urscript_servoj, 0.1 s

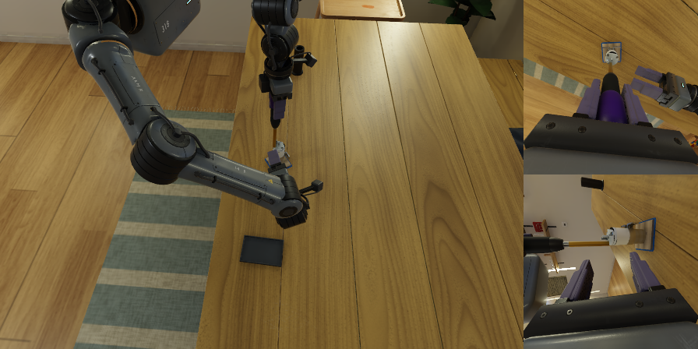R joints 77 41 -118 71 -37 74 -89, 437 -171 110, -46 83 -31, 38 -13 -92, 60. L joints 100 -4 -95 89 -85 10 38, 405 -94 245, 0 0 -100, 57 -82 0, 35. Torso joints 734. Base. Camera 617 -759 918, -21 54 -81, 93 36 0
servoj([1.3480, 0.7081, -2.0625, 1.2343, -0.6457, 1.2845, -1.5585]) # right
rq_move(93) # right
servoj([1.7394, -0.0733, -1.6523, 1.5460, -1.4800, 0.1717, 0.6553]) # left
rq_move(161) # left
set_torso([0.734])
set_base([0.000, 0.000, 0.0000])

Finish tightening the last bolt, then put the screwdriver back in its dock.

servoj([1.3476, 0.7084, -2.0621, 1.2343, -0.6457, 1.2856, -1.5584]) # right
servoj([1.7450, -0.0713, -1.6496, 1.5509, -1.4804, 0.1733, 0.6563]) # left
rq_move(187) # left
set_base([0.000, 0.000, 0.0001])
